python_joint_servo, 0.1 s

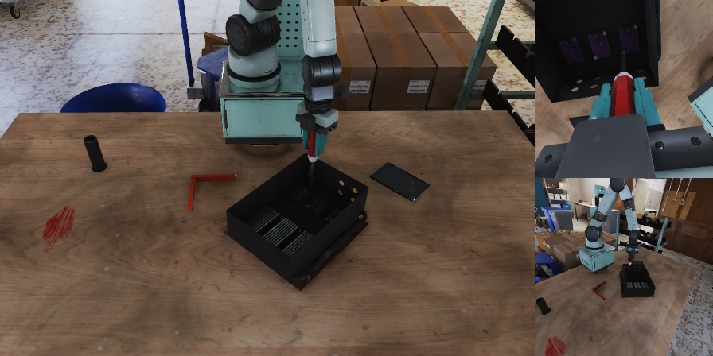R joints -41 23 -13 136 14 22 60, 287 130 193, 0 0 -100, -69 -73 0, 27. Camera 1176 1 897, -74 1 -67, 1 100 0
arm.servo_j([-0.708, 0.401, -0.226, 2.372, 0.238, 0.383, 1.041])
arm.gripper.move(0.027)

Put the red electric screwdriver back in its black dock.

arm.servo_j([-0.760, 0.303, -0.284, 2.354, 0.176, 0.500, 1.096])
arm.gripper.move(0.000)
